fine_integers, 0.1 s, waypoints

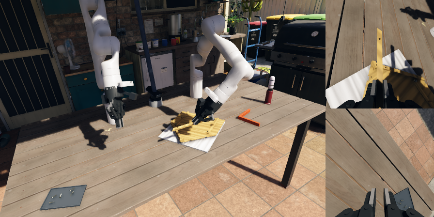R 490 -394 235, 33 -10 -94, 70 -64 32, 12. L 530 -23 136, -32 -57 -76, -94 7 34, 9. Camera 1196 -535 641, -80 39 -46, 47 88 -7
49044,-39402,23485,26270,11878,3889,1249,52963,-2308,13565,17676,-16935,2287,899

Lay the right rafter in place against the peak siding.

49248,-41506,22541,27123,9668,3268,1250,53520,366,11561,17024,-18539,3415,18
